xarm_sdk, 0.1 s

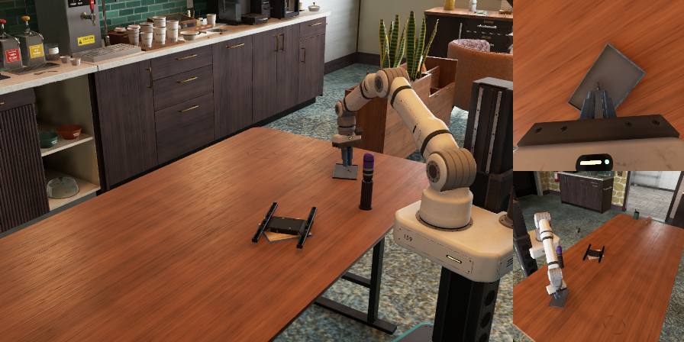R -189 -611 34, 3 14 -99, 98 -18 0, 12. Base. Camera 1498 866 930, -59 -71 -39, -77 64 0
arm.set_servo_cartesian([-189.1, -611.3, 34.1, 179.8, -8.2, 79.9])
arm.set_gripper_position(94)
base.move(0.0, 0.0, 0.0)

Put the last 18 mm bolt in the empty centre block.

arm.set_servo_cartesian([-188.6, -611.6, 29.8, 179.9, -8.1, 80.1])
base.move(-0.1, 0.0, 0.0)
